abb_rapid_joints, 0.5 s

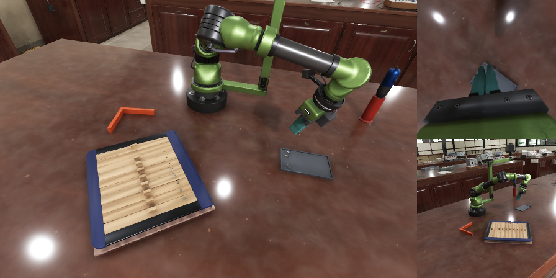R joints -15 60 72 86 -79 113 4, 212 341 105, -26 -28 -93, -76 65 2, 6. Camera 785 231 508, -72 -20 -66, -29 96 2
MoveAbsJ [-14.8,60.1,72.3,86.0,-79.2,112.9,4.0], vmax, fine, tool0;
g_MoveTo 6.1;

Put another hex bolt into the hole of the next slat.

MoveAbsJ [-8.3,50.9,64.1,100.5,-85.7,126.9,-30.9], vmax, fine, tool0;
g_MoveTo 0.0;
